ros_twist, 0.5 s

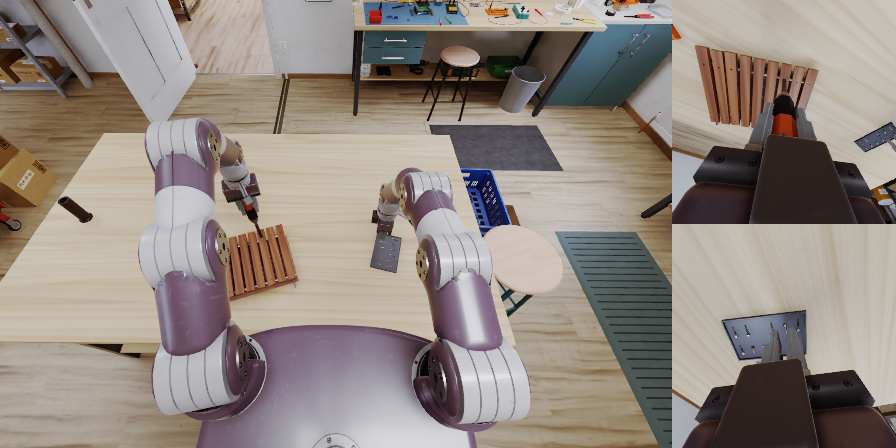R 552 -150 824, 0 0 -100, 99 -17 0, 12. L 541 285 977, -1 0 -100, 33 -94 0, 31. Base. Camera 15 2 1693, 55 1 -83, 2 -100 0

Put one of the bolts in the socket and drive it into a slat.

right_twist: {linear: {x: 0.000, y: 0.000, z: 0.000}, angular: {x: 0.00, y: 0.00, z: 0.00}}
right_gripper: {position: 0.012}
left_twist: {linear: {x: 0.005, y: 0.001, z: -0.001}, angular: {x: 0.00, y: 0.00, z: 0.00}}
left_gripper: {position: 0.000}
cmd_vel: {linear: {x: 0.000, y: 0.000}, angular: {z: 0.000}}
